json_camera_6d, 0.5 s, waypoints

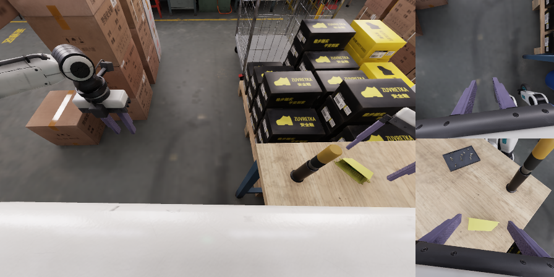R 530 72 531, -36 69 63, -59 -69 41, 124. L -294 -31 579, 0 52 85, 100 0 0, 44. Base. Camera 588, 0 -52 -86
{"right": {"position": [0.530, 0.072, 0.531], "rotation": [-0.718, 0.225, -0.659, -0.595, -0.691, 0.412], "gripper": 0.124}, "left": {"position": [-0.294, -0.031, 0.579], "rotation": [-0.003, -0.854, 0.520, 1.000, -0.003, 0.001], "gripper": 0.044}, "base": [0.000, 0.000, 0.000]}

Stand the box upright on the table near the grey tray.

{"right": {"position": [0.534, 0.109, 0.596], "rotation": [-0.726, 0.221, -0.651, -0.587, -0.693, 0.419], "gripper": 0.124}, "left": {"position": [-0.294, -0.031, 0.579], "rotation": [-0.003, -0.854, 0.520, 1.000, -0.003, 0.001], "gripper": 0.044}, "base": [0.000, 0.000, 0.000]}
